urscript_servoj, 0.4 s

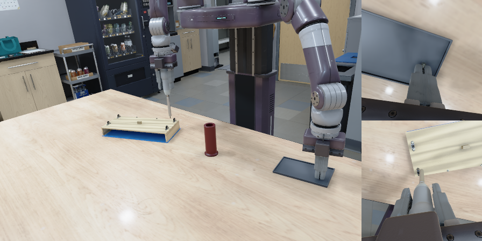R joints -26 42 38 90 0 9 0, 383 -31 199, 2 1 -100, 43 -90 0, 36. L joints 53 99 12 36 0 32 -35, 343 562 20, 0 1 -100, -30 96 1, 2. Torso joints 907. Base. Camera 1031 804 487, -59 -70 -39, -73 67 -10
servoj([-0.4521, 0.7252, 0.6650, 1.5723, 0.0026, 0.1486, 0.0009]) # right
rq_move(158) # right
servoj([0.9203, 1.7283, 0.2152, 0.6351, -0.0082, 0.5564, -0.6104]) # left
rq_move(250) # left
set_torso([0.907])
set_base([0.000, 0.000, 0.0000])

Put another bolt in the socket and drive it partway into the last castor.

servoj([-0.4508, 0.7225, 0.6652, 1.5744, 0.0115, 0.1487, -0.0093]) # right
rq_move(255) # right
servoj([0.9012, 1.4711, 0.3436, 0.8446, -0.0042, 0.4817, -0.5860]) # left
rq_move(254) # left
set_base([0.000, 0.000, 0.0001])
